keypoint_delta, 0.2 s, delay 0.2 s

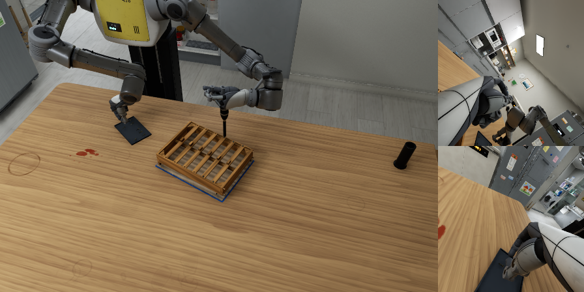R -415 1004 1093, -3 100 -3, -69 0 72, 0, tips 18 41 123, 19 61 124, 7 47 80, -11 43 72. L -44 761 1006, -84 -15 53, 53 5 85, 0, tips 25 -82 121, 26 -86 103, 5 -35 64, -12 -33 59. Base. Camera 1816, -1 73 68, 100 1 0

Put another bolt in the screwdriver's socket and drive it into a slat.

R498508501500499498501499499t500500500i500500500m500500500r500500499 L500499500500501501500501501t503487489i499507500m500496497r500498497 B500500500
